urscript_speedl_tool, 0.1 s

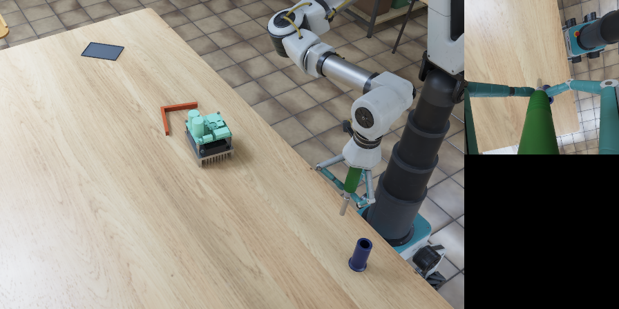R 302 940 767, 0 100 4, 98 1 -21, 21, tips 0 -19 165, 13 6 164, -17 7 166. Base. Camera 1141, 1 72 69, 100 -1 0

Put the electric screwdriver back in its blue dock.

speedl(in_tool([-0.111, 0.130, 0.016, -0.05, 0.01, 0.00]), a=5)
rq_move(246)
set_thumb([0.000, 0.000, 0.000])
set_index([0.000, 0.000, 0.000])
set_middle([0.000, 0.000, 0.000])
set_base([0.000, 0.000, 0.00])
